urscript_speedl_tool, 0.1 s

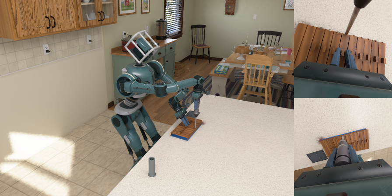R 364 773 1664, 0 100 0, -54 0 -84, 33. L 306 938 1701, 50 81 -31, -53 0 -85, 18. Base. Camera 985, 0 39 92, 100 0 0

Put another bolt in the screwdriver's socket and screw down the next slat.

speedl(in_tool([0.000, -0.001, 0.005, 0.00, 0.00, 0.00]), a=5) # right
rq_move(255) # right
speedl(in_tool([0.000, 0.000, 0.000, 0.00, 0.00, 0.00]), a=5) # left
rq_move(213) # left
set_base([0.000, 0.000, 0.00])
